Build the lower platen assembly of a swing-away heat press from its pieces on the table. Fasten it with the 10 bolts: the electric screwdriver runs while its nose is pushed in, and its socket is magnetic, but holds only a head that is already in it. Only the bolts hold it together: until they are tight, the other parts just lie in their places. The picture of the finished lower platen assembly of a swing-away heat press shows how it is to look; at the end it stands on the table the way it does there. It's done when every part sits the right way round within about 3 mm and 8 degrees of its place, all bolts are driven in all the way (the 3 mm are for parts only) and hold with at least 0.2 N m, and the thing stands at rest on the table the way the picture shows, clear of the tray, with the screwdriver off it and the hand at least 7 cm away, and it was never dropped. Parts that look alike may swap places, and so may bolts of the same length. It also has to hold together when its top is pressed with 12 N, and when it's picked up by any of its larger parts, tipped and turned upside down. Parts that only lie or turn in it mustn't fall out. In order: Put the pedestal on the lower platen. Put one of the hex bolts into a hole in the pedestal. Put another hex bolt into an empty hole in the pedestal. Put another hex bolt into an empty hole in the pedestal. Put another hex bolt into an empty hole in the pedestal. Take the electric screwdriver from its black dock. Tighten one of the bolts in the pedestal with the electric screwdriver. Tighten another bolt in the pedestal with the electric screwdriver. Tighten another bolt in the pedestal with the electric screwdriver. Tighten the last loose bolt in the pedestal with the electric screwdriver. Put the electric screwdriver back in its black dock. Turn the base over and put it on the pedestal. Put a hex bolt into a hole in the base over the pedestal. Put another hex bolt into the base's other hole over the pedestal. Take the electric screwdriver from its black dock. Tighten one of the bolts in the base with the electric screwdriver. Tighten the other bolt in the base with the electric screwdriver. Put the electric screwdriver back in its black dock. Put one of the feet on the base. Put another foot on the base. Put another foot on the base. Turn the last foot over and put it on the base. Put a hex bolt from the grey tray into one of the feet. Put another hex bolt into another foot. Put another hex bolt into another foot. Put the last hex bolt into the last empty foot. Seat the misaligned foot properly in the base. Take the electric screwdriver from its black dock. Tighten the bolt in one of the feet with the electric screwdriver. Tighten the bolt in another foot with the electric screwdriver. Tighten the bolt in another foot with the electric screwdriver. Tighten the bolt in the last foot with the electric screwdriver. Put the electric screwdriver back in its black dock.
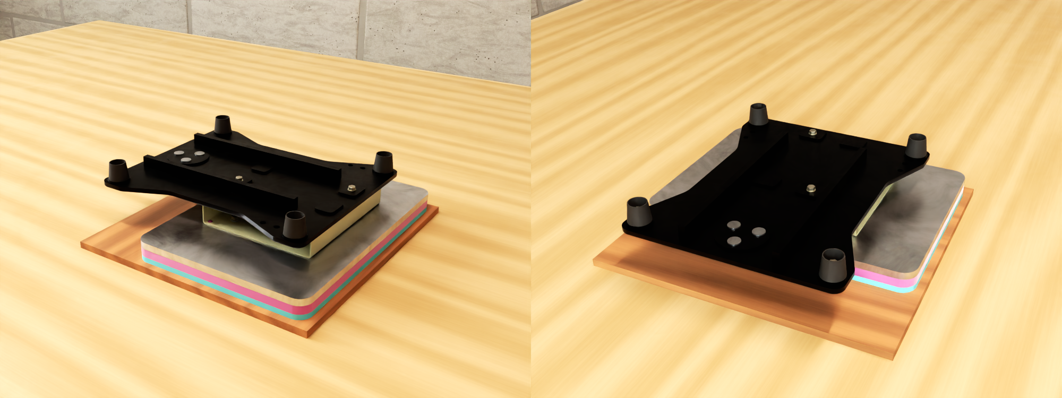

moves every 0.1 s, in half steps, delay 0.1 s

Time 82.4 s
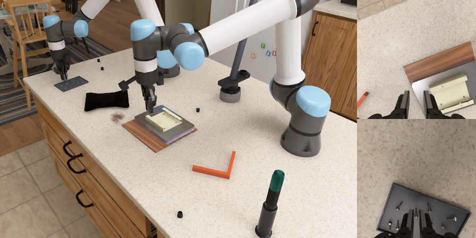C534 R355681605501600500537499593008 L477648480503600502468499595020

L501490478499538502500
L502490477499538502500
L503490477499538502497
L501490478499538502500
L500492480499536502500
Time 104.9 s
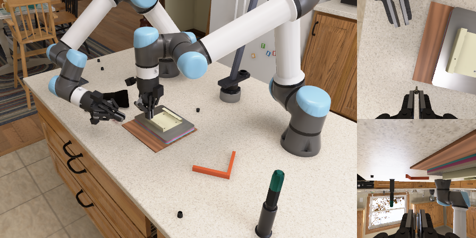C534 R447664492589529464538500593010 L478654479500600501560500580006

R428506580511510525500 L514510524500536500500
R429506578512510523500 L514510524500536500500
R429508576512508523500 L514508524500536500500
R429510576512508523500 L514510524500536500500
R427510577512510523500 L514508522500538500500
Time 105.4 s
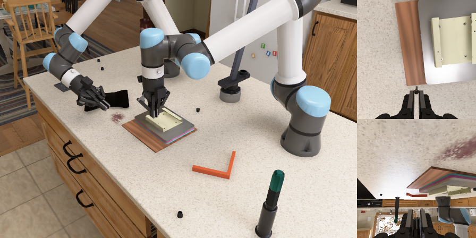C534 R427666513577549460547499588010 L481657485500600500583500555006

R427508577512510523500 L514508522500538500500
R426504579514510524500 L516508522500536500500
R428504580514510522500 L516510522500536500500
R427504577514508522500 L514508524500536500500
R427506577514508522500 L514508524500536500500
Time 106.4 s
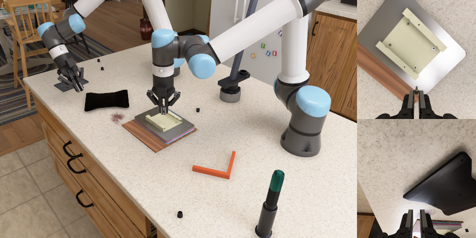C534 R388670556544582465563500578010 L489661498500600500599500488006

R427506577516510518500 L514510524500536500500
R429504578516510518503 L514508524500536500500
R428506580518510519503 L516510524501538498500
R430506579518510519500 L516508524500536500500
R430506579518510519496 L514508522500536500500
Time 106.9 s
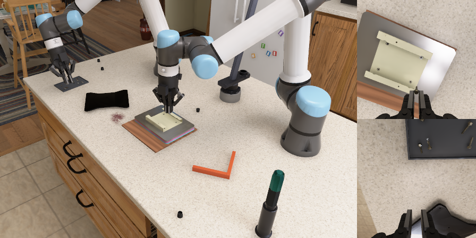C534 R369671578527593474570499571013 L494664504500600500589500454006

R429506578520510520500 L514508522500536500500
R435514568521510518500 L514514522501534498500
R444522558522512519500 L513522521500530500500
R461530540521514518500 L509534515500520500500
R481532518518512514500 L507544510
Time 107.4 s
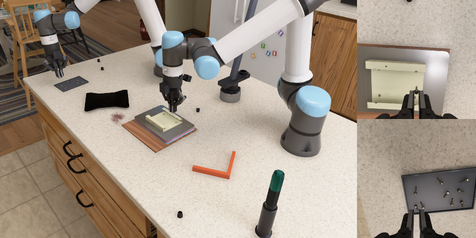C534 R352675598510599490577499564008 L498668510500600500570500428006

R494530504515510511500 L506542507
R499524497509508508500 L505530504
R501516498506504507500 L504516502
R501506498503502503500
hold
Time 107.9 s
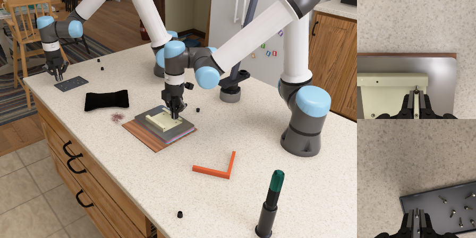C534 R350681601501600500582499557008 L499676512500600500567500426006

hold
hold
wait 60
R501512503 L500504500
R501522503 L500508500
R501524503 L500512500
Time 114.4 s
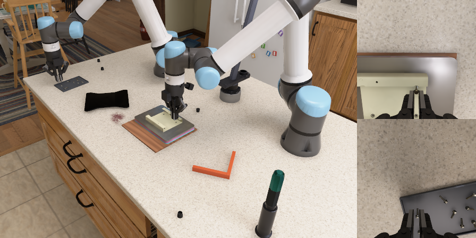C534 R349682601500600501583500556008 L499677512500600500567500426006

R500518500500502500500 L500510500
R500514500 L500510500
R500510500 L498508499
L500506500
R500502500 L500504500
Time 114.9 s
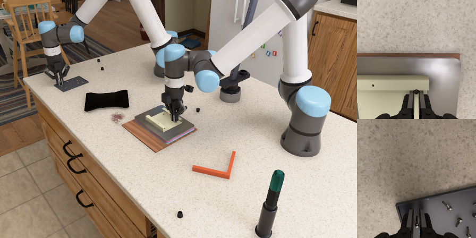C534 R350687601500600501583499556008 L499680512500600500567500426006

R500502500
hold
hold
hold
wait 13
R500500500500500500495
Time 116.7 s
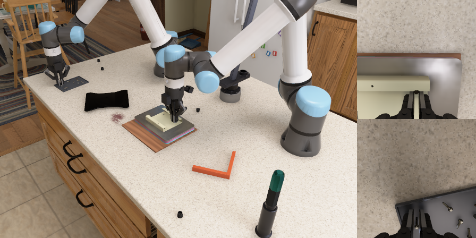C534 R350687601500600501583499556008 L499680512500600500567500426006

L502502501
L502506501
L502506501
L500506500
hold
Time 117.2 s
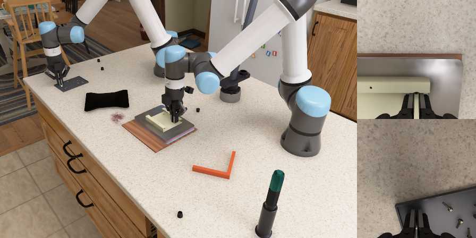C534 R350687601500600501583499556002 L499681512500600500567500426006

L500502500500500500514
R500486500 L502502501500500500506
R503464499
R513448486497498497500
R531444465491494492500 L498498499
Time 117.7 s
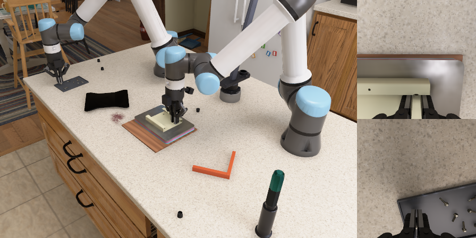C534 R350682600500600500583500556002 L499682512500600500567500426012

R548458445485492489500 L498484499
R564478430482490486500 L498464499
R573492418481488483500 L495436496500498500500
R575496415479488482500 L493416490500494500500
R577494414478488481500 L489420484500484500500
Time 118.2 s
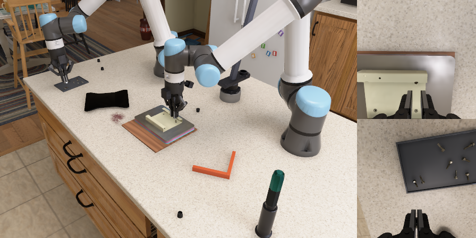C534 R365675583512598487578499563002 L498672511500600500568500427012

R576492416478488481500 L488446477501470498500
R576492417480488480500 L488470473501464498500
R577494418480488480500 L488482473500462500500
R576492417480488480500 L488488473500462500500
R576492417481488479500 L488488473500462500500
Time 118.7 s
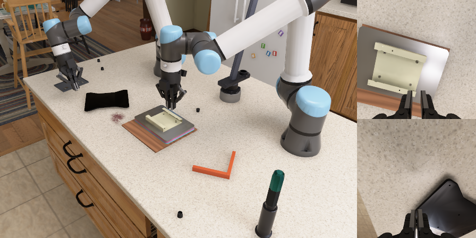C534 R386673560530591472570499571002 L495660505500600500587500450012

R576492417481488479500 L487488475500462500500
R576492416481488479500 L487488475500462500500
R574490417481488479500 L488488473500462500500
R573490418482488477500 L488486473500462500500
R574492417484490478500 L488486473500462500500
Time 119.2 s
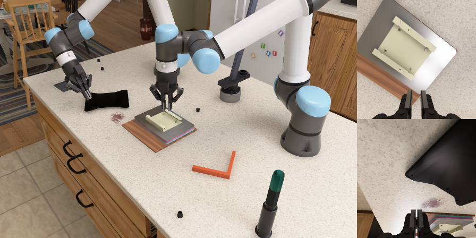C534 R406670537549578462561499579002 L491657498500600501599501484012

R574492417484490478500 L490486474500464500500
R576490417484488478500 L490486474498464499500
R575490419484488476500 L488488473498462499500
R575490419484488476500 L488488473500462500500
R575490419484488476500 L486486472500462500500
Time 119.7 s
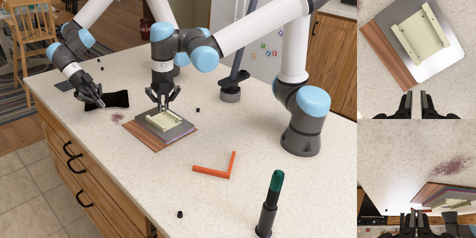C534 R426667514568561459552499585002 L488653490500600500598500520012

R573490418486490476500 L487488475500462500500
R574492417487490475500 L490488474500462500500
R576492417487488475500 L490488474500464500500
R577492418487488475500 L488488473500462500500
R577494425489490475500 L488488473500462500500
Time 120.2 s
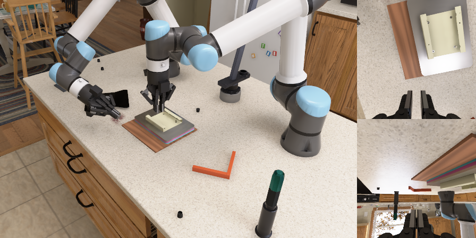C534 R446664492583540462542499591002 L485650483500600500585500553012

R578496432490490474500 L486486472500462500500
R572498446491492476500 L486486472500464500500
R567500462493492482500 L487486470500462500500
R554502476495494487500 L487488470501462498500
R540502485496496489500 L485488474500462500500
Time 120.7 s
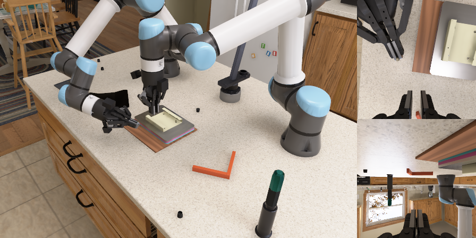C534 R465663477592521467534500594002 L481646475500600500560500580012

R521502492 L486492476500464500500
R510502498499498497500 L485498480500464500500
L482520492500474500500
R500500500 L477542507500486500500
L480548515500494500500
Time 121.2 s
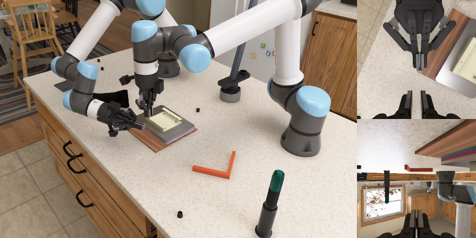C534 R469664476593517468532500595002 L477647471500600501534499594012

L485538515
L492520509
hold
hold
L500500500
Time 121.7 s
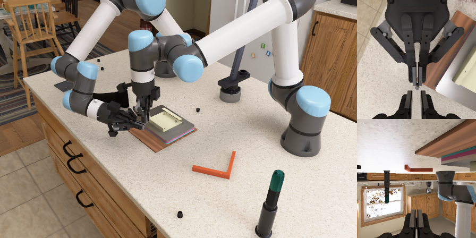C534 R469664476593517468532500595002 L474654473500600500533500595012

hold
hold
hold
hold
hold
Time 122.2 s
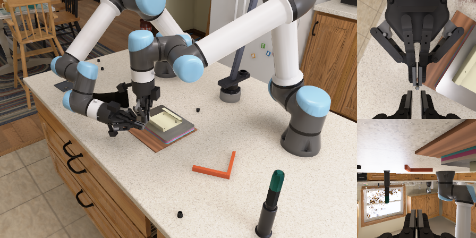C534 R469664476593517468532500595002 L474654473500600501533500595012

hold
hold
hold
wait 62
L500502500
L502508501
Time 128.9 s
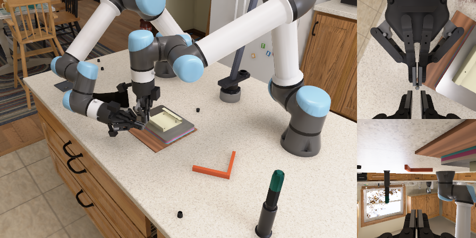C534 R469664476593517468532500595002 L474654473500600501533500595012

L504514502
L502512501
L500508500
L500506500
L500504500
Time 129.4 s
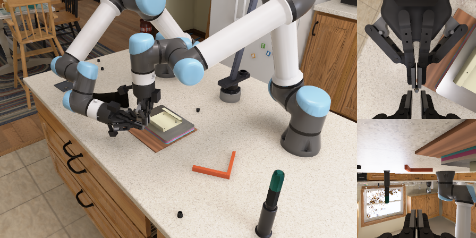C534 R469664475593517468532500595002 L474657474500600501533499595012

hold
hold
hold
L500500500500500500488
hold
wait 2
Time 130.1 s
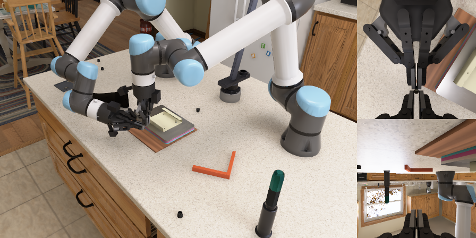C534 R469664475593517469532500595002 L474657474500600500533500595006

hold
hold
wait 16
R500500500500500500514
R500500500500500500504
hold
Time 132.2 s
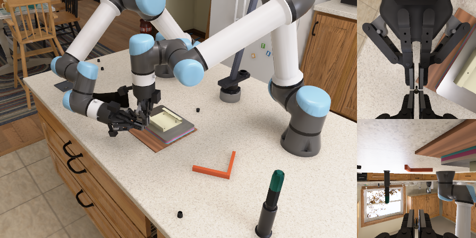C534 R469664475593517468532500595021 L474657474500600501533500595006

hold
hold
hold
R495500502 L500496500
R477498507 L499480502500502500500
R458498516 L499466506500506500500
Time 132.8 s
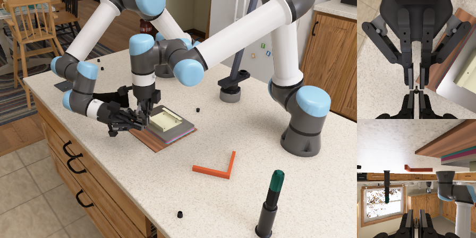C534 R469664476593517468532500595010 L474657474500600501533499595006

R438502532500492504500 L502476516500518500500
R427506547502484510500 L505498524500528500500
R432504560504476515500 L505508528500534500500
R442504568505470519500 L504508530500536500500
R446502572504468521500 L505508533500536500500
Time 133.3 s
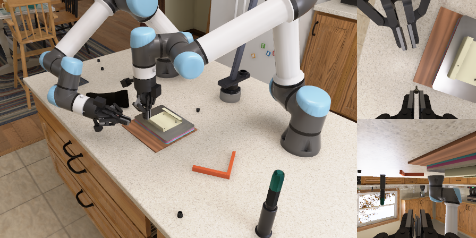C534 R453664486595523478523500597010 L475653478500600500550500587005

R445502574504466521500 L507510534500536500500
R445504576501464522500 L507508534500538500500
R446506577499466522500 L507510534500538500500
R446506579499466522500 L505508533500538500500
R444506578498466523500 L505508533500536500500
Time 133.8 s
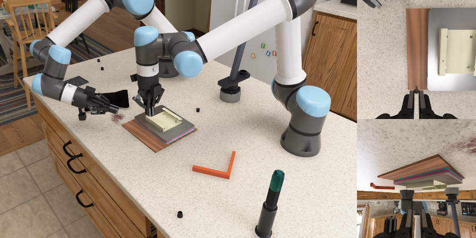C534 R439665506591541505494500600010 L477656487500600500577500564005

R445506574497466523500 L506508531500536500500
R445506576495464522500 L505508533500536500500
R445506574493464521500 L505508533502536501500
R445506574492466523500 L505510533502536501500
R445506574492466523500 L505510533500538500500
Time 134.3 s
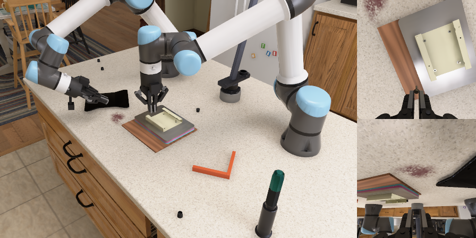C534 R424667527576558529464501593010 L478658496500600500594500534005

R444506574491466520500 L503508532500538500500
R444506574489466519500 L503508532500536500500
R444504572489466521500 L505510533500536500500
R445504570487466520500 L506510531500536500500
R445504570486466518500 L506510531500536500500
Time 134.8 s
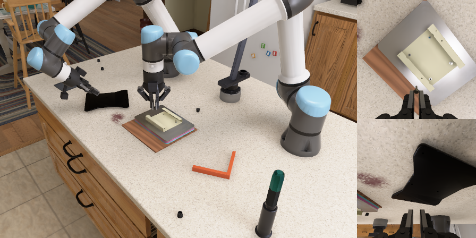C534 R409668547554573542438501579010 L480661505500600500600500499005

R444508574484466517500 L507510534500536500500
R444508574485466515500 L508510532500536500500
R442508573485466515500 L508510532502538501500
R441506570483466514500 L508508532502536501500
R441506570481466513500 L508508532500536500500
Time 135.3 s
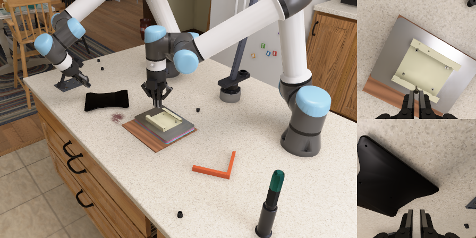C534 R394670567530585543418501557010 L482663514500600500594500465005

R443506571479466513500 L508508532500538500500
R445504570480468511500 L506508531500536500500
R446502568481468509500 L504510530500534500500
R447502566481468509500 L503518528500532500500
R447504566479466508500 L503526523500526500500
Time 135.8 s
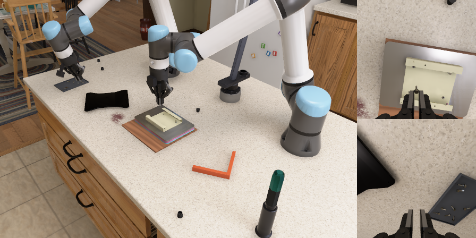C534 R379671586511594532405501530010 L484666523500600500576500435005

R448506563480466506500 L506538516500514500500
R456510555481468505503 L506544507500504500500
R465514546481466503500 L505538502
R473518532482466501500 L503524503
R484524517485466500496
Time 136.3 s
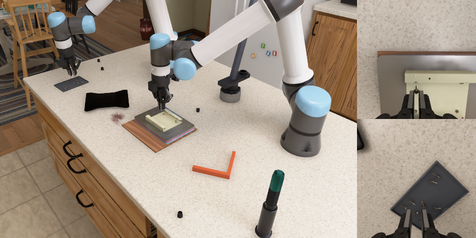C534 R367674602501599515400501499013 L485675526500600500568500426005

R495526507486468498500
R499522502487474499500
R499518502492478499500
R500516500494484499500
R500512500496490500500
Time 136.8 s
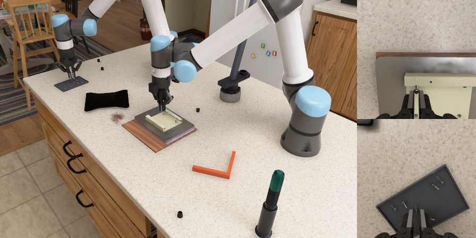C534 R365680604500600503404501472007 L485677527500600500568500426005

R500506500498494499500
hold
hold
hold
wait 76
R502504501 L500502500
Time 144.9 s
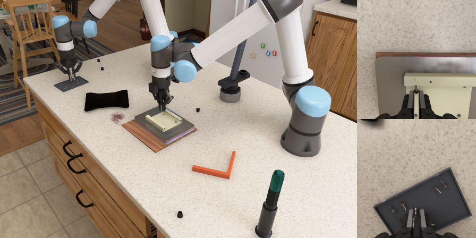C534 R365681604500600501405501467007 L485677527500600500568500426005

R503514499 L500508500
R503524499498502499500 L499514502
R501522498 L499514502
R500516500 L500510500
R500512500 L500508500
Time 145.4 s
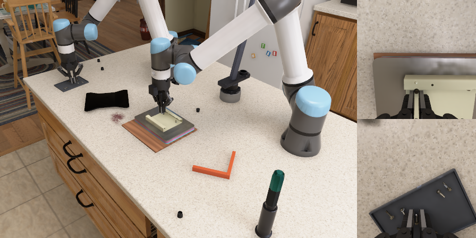C534 R366685604501600500405501468007 L485679527500600500568500426005

R499508502 L500506500
R500504500
R500502500
hold
hold
hold
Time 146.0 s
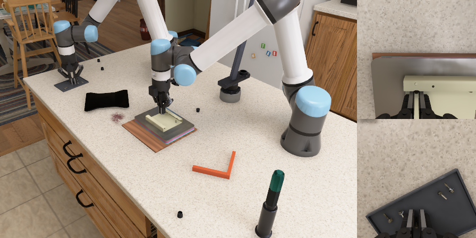C534 R366687604501600500405501468007 L485680527500600500568500426005

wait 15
R500500500500500500493 L500502500
L500504500
L500506500
L500506500
hold
L500502500
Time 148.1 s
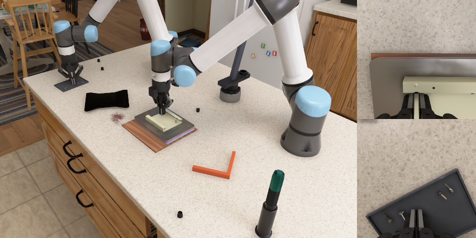C534 R366687604501600500405501468002 L485681527500600500568500426005

R500492500 L500502500500500500514
R500472500 L500502500500500500506
R506454492504504502500
R517444477508512501500
R530452461512520503500 L501492498
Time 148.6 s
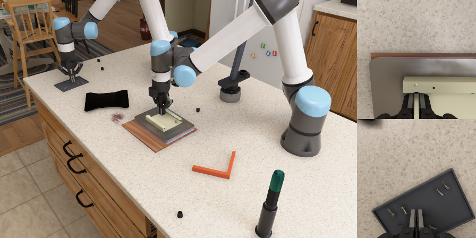C534 R366682604500600501405500469002 L485681527500600500568500426005

R540472448516526503500 L499470497
R547490438521530503500 L497444497
R551496435521532503500 L496424494500496500500
R551494435521532503500 L496422485500486500500
R549494434520532500500 L496438474501474498500
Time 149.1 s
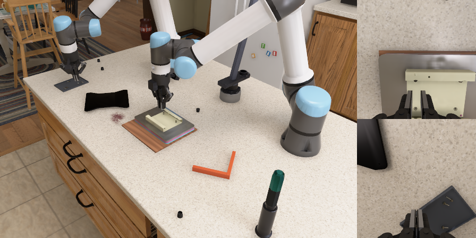C534 R377675589499599517400500494002 L485671526500600500568500427012

R549494434519532497500 L497460466501466498500
R548496436519530495500 L498478464500462500500
R548494436519532495500 L496484463500462500500
R548492436520532494500 L496486465501462498500
R548492436518532493500 L495488463498462499500
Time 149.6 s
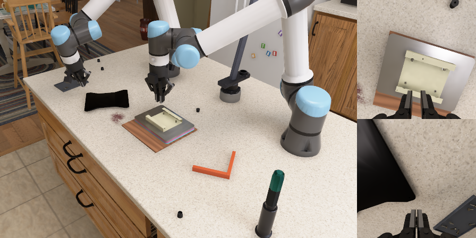C534 R390673571507594535403499523002 L484660517500600500587500451012

R550496437517532490500 L495488463498462499500
R551498439517532490500 L496488465500462500500
R553498438518534488500 L496488465500462500500
R552496436516534488500 L496488465500462500500
R552494436515534485500 L496488463500462500500
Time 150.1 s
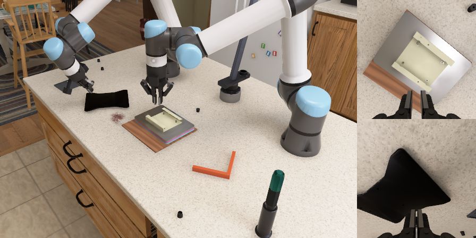C534 R403671554525585546414498550002 L482657508500600500599500485012

R551494435515534485500 L498488464500464500500
R549494432514534484500 L499490462498462499500
R549494432514532484500 L498490464498462499500
R549492432513534481500 L497488462500462500500
R549492432511534481500 L496486463500462500500
